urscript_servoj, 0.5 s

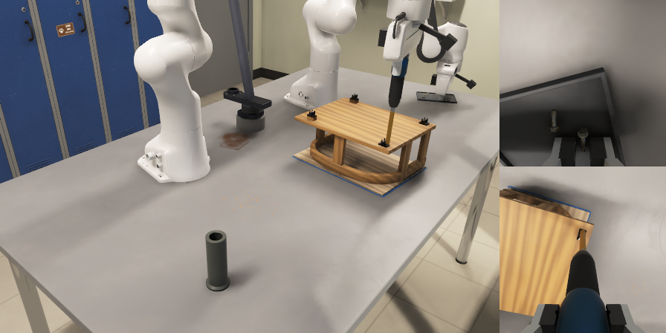R joints 15 -1 12 119 0 61 18, 541 -106 334, 1 0 -100, 18 -98 0, 34. L joints -64 30 15 135 -27 17 -195, 409 704 16, 0 0 -100, 18 -98 0, 10. Camera 939 -1093 620, -58 67 -47, 76 65 0
servoj([0.2703, -0.0151, 0.2172, 2.0832, -0.0007, 1.0648, 0.3060]) # right
rq_move(146) # right
servoj([-1.1204, 0.5235, 0.2683, 2.3628, -0.4662, 0.3054, -3.3996]) # left
rq_move(222) # left

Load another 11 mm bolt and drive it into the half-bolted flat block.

servoj([0.2701, -0.0128, 0.2171, 2.0917, -0.0001, 1.0519, 0.3062]) # right
rq_move(254) # right
servoj([-1.1189, 0.5253, 0.2668, 2.3620, -0.4674, 0.3050, -3.3984]) # left
